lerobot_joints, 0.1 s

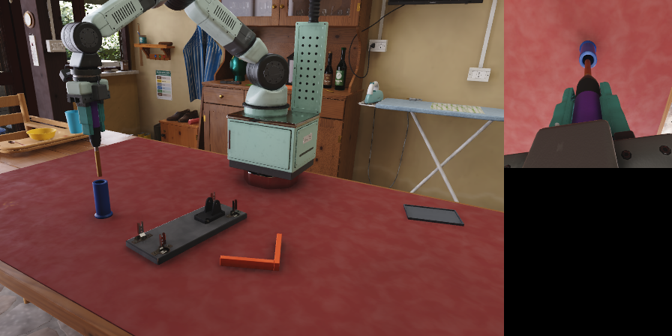R joints 39 45 24 80 -20 59 -110, 519 -259 1011, -1 1 -100, 99 16 -1, 30. Camera 1125 572 1240, -82 -47 -33, -51 86 2
{"j1.pos": 38.7, "j2.pos": 45.3, "j3.pos": 24.2, "j4.pos": 80.3, "j5.pos": -19.6, "j6.pos": 58.9, "j7.pos": -109.9, "grip.pos": 32}

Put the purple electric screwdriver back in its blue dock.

{"j1.pos": 38.7, "j2.pos": 45.5, "j3.pos": 24.1, "j4.pos": 80.4, "j5.pos": -19.7, "j6.pos": 58.5, "j7.pos": -109.9, "grip.pos": 0}
